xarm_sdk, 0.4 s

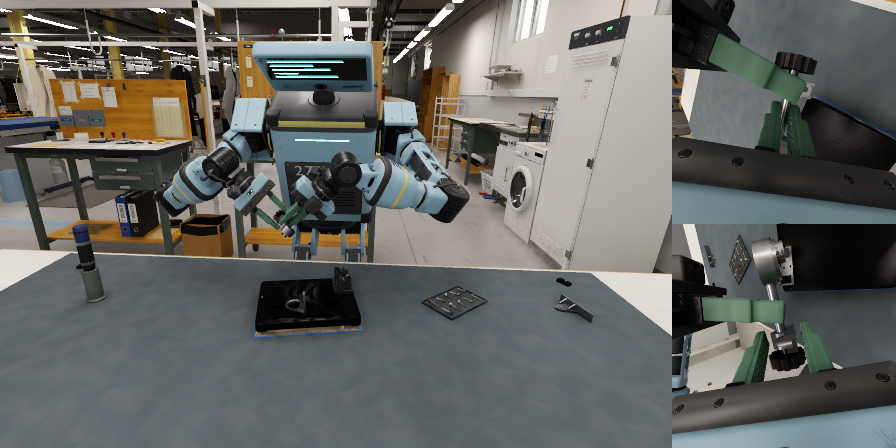R 426 -80 957, 0 73 -68, 25 -66 -71, 37. L 453 -64 957, -1 -73 -69, -25 66 -70, 9. Base. Camera 1337 122 1271, -94 -6 -33, -7 100 1
right.set_servo_cartesian([426.0, -80.4, 956.6, -134.0, -10.7, 10.0])
right.set_gripper_position(289)
left.set_servo_cartesian([453.2, -63.8, 956.8, -134.2, -10.8, -170.1])
left.set_gripper_position(69)
base.move(0.0, 0.0, 0.0)

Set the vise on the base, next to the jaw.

right.set_servo_cartesian([425.9, -91.7, 966.1, -133.9, -10.7, 9.9])
right.set_gripper_position(290)
left.set_servo_cartesian([454.3, -63.5, 957.0, -134.4, -11.2, -169.6])
left.set_gripper_position(0)
base.move(-0.1, 0.1, 0.0)
